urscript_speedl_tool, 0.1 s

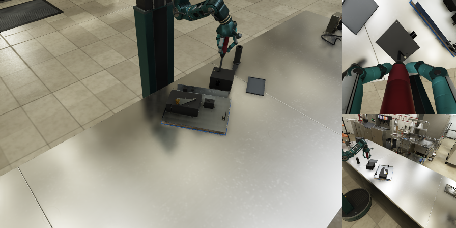R 269 724 1228, -1 100 0, -100 -1 2, 28, tips 0 -23 151, 20 11 152, -19 11 151. Base. Camera 932, 0 69 72, 100 0 0

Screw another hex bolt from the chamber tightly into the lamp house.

speedl(in_tool([0.000, 0.000, 0.000, 0.00, 0.00, 0.00]), a=5)
rq_move(231)
set_thumb([0.000, 0.000, 0.000])
set_index([0.000, 0.000, 0.000])
set_middle([0.000, 0.000, 0.000])
set_base([0.000, 0.000, 0.00])
